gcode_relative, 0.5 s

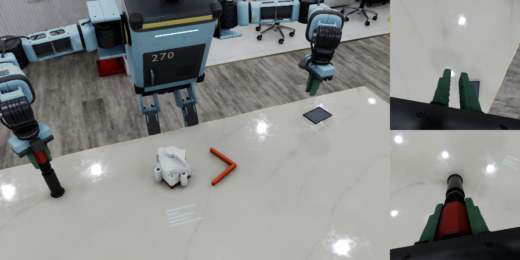R 412 -550 168, 1 1 -100, -49 87 0, 33. L 478 410 267, 0 -1 -100, -100 2 0, 15. Camera 1219 -309 910, -70 25 -67, 34 94 0

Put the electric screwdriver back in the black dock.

T1 G91 G1 X-0.1 Y-0.3 Z-4.2 A-0.2 B0.0 C0.0 S20.1
